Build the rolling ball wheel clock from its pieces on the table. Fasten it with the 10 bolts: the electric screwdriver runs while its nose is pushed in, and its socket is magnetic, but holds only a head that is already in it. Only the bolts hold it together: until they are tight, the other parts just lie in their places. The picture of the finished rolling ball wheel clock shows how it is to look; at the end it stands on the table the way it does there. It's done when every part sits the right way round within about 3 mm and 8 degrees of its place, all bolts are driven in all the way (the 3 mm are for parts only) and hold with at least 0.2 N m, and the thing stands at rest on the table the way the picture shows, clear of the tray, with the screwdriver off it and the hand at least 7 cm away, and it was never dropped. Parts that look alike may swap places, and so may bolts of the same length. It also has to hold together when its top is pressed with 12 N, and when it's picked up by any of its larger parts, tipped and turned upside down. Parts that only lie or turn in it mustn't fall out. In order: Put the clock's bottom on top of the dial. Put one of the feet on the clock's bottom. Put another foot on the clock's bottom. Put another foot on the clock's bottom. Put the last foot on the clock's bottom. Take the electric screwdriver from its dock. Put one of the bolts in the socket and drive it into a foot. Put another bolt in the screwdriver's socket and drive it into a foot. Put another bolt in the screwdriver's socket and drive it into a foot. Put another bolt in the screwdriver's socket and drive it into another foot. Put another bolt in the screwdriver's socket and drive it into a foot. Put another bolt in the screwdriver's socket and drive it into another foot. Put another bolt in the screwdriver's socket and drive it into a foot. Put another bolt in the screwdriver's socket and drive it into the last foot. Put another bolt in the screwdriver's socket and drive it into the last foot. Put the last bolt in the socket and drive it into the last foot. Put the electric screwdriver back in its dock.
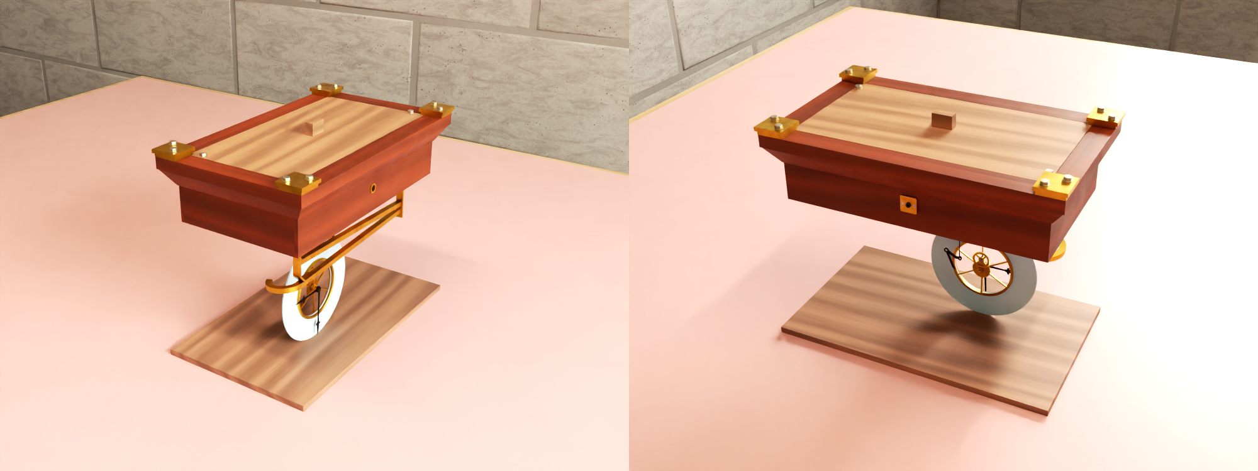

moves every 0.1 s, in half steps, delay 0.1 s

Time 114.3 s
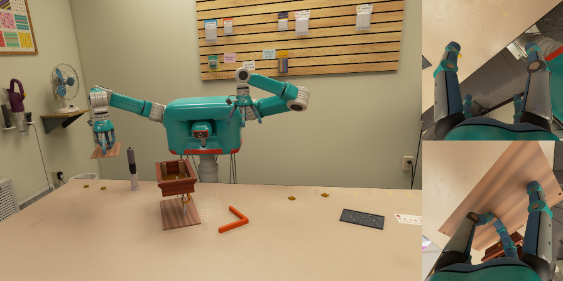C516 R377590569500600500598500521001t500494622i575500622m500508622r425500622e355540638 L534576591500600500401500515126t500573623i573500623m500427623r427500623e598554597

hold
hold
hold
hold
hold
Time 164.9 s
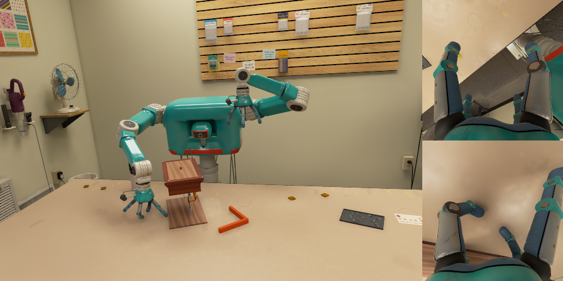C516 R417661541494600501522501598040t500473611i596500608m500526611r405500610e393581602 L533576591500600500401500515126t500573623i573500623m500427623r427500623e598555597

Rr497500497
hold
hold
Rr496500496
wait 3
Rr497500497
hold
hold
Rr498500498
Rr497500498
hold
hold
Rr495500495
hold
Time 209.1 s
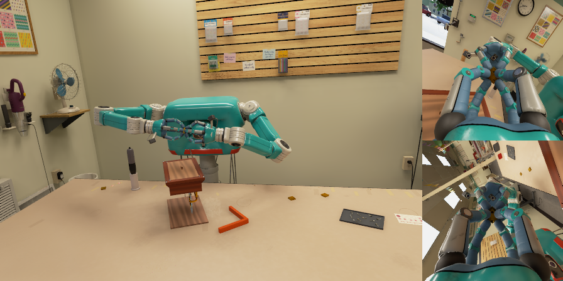C516 R463575562598514485509533594026t500480622i519500622m500519622r481500622e360563621 L469576561402486515518407531013t500514621i514500621m500487620r485500621e574615592

R489494504t500497501i505500501m500504501r496500501
R489494504
R490492507500500504500t500501500
R494488515502500510500
R503482523503500519500
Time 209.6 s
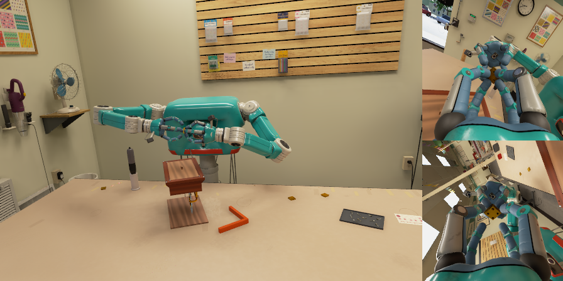C516 R461574563598516485509533594038t500474623i526500623m500526623r474500623e359559624 L469576561402486515518407531013t500514621i514500621m500487620r485500621e574614592

R514478532505500528500
R525474537507500534500
R533474539505500537500
R536480533504500535500
R533486525505500528500
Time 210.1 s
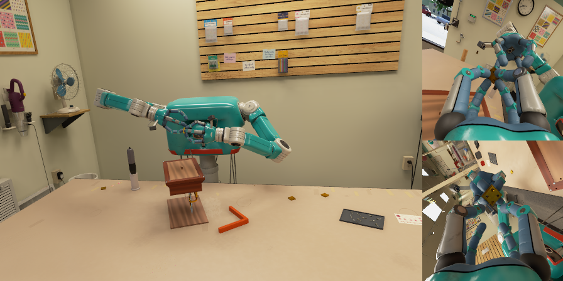C516 R466569572589544487500530595038t500474623i526500623m500526623r474500623e367535628 L469576561402486515518407532013t500514621i514500621m500487620r485500621e574614592

R526494516503500519500
R518498508500500509500
R510500502
R504500502
R501498503
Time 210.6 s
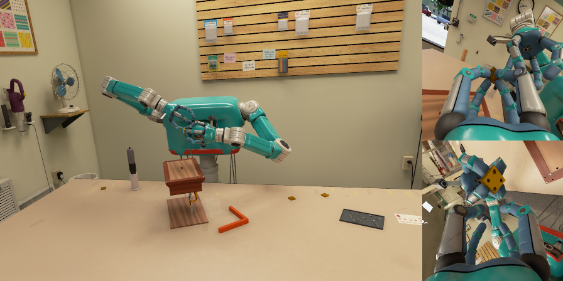C516 R471569575583554487497528596038t500474623i526500623m500526623r474500623e372529627 L469576561402486515518407531013t500514621i514500621m500487620r485500621e574615593

hold
hold
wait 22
R497492503 L501496503501500498500
R489488504e498490510 L500496504504500495500
R475480507501500503500 L499498506509500491500
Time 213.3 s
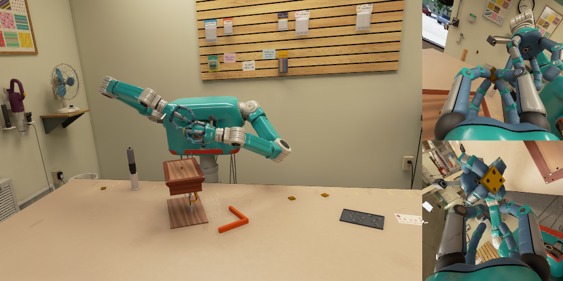C516 R471569575583554487496528596038t500474623i526500623m500526623r474500623e372528628 L469576561402487514517406531013t500514621i514500621m500487620r485500621e574614592

R463474510 L501500507513500486500
R447476511499500506500 L501500507516500483500
R434482515499498513500 L500502509520500480500
R428492519501496522500 L501500512520500478500
R423506521501496531500 L501500512521500477500
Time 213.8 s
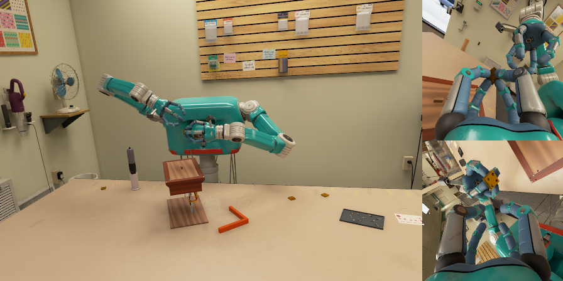C516 R457564577579560488494527596038t500474623i526500623m500526623r474500623e365525638 L469578563401500513502401516013t500514621i514500621m500487620r485500621e580604590

R419516521501494538500 L501502512523498477500
R412524520500494539500 L501502512523496477500
R410526520502494540500 L502500510521496477500
R410528520502494540500e497486527 L502500510520496478500
R412528520502494540500 L502500510520496478500
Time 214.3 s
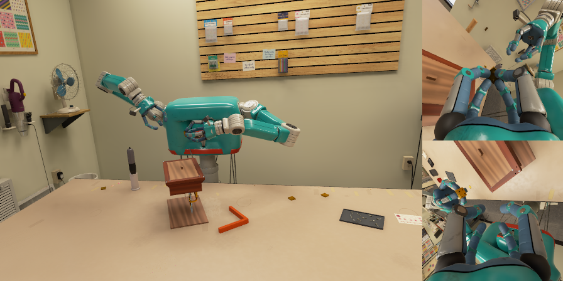C516 R432571582553584492480522595038t500474623i526500623m500526623r474500623e362522647 L470580565403519513481402494013t500514621i514500621m500487620r485500621e584590587

R413524523504492541500 L500500509521494477500
R411526524506492542500 L500502511519494476500
R412528522504492541500 L500502511519494478500
R420528522503492538500 L501502512520492478500
R431526522504494535500e499496513 L501502512520490478500
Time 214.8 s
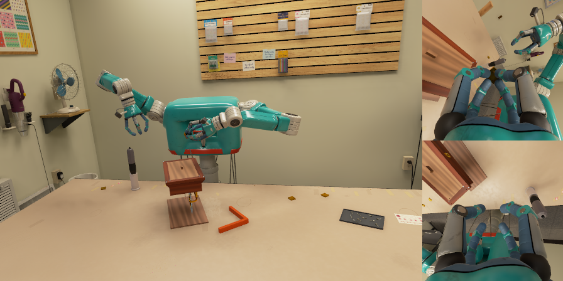C516 R407580588518598497467509594038t500474623i526500623m500526623r474500623e360522652 L470582567408536513462412473013t500514621i514500621m500487620r485500621e585578586

R446520518504496526500 L502502510519488478500
R465512509503496517500 L500500509519488478500
R481504505502498510500 L500500509519488478500
R492500503500500504500 L502502510519488478500
L501502512517486477500
